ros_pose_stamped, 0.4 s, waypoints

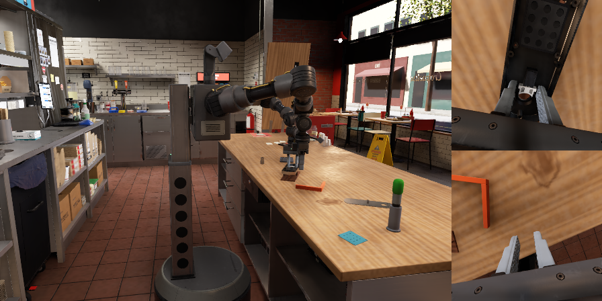R 450 -298 909, 0 0 -100, -26 -97 0, 25. L 560 81 816, 0 -1 -100, -86 51 -1, 34. Base. Camera -139 -1660 1272, 16 97 -19, 99 -16 0
right_pose: {position: {x: 0.4501, y: -0.2984, z: 0.9094}, orientation: {x: -0.991, y: 0.131, z: 0.000, w: 0.002}}
right_gripper: {position: 0.0247}
left_pose: {position: {x: 0.5600, y: 0.0813, z: 0.8162}, orientation: {x: 0.494, y: -0.870, z: 0.004, w: 0.001}}
left_gripper: {position: 0.0336}
base: {forward: 0.0000, left: 0.0000, turn_left: 0.000}

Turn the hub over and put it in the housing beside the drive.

right_pose: {position: {x: 0.4500, y: -0.2982, z: 0.9094}, orientation: {x: -0.991, y: 0.131, z: 0.000, w: 0.002}}
left_pose: {position: {x: 0.5600, y: 0.0815, z: 0.8226}, orientation: {x: 0.494, y: -0.870, z: 0.004, w: 0.000}}
left_gripper: {position: 0.0419}
